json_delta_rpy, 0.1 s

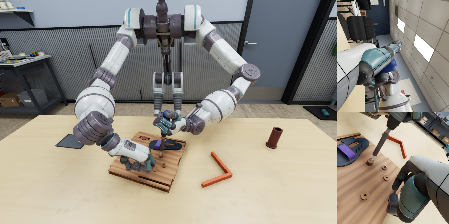R 863 -30 51, 0 -1 -100, 0 100 -1, 2, tips 24 42 133, 27 74 135, 8 54 93. L 762 10 256, 1 -85 52, -100 -1 0, 0, tips 86 -117 98, 31 -42 88, 7 -42 72. Base. Camera 1233 127 550, -85 -9 -52, -8 100 -3

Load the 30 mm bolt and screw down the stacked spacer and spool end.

{"left": {"position": {"x": -0.1, "y": 0.2, "z": -0.5}}}
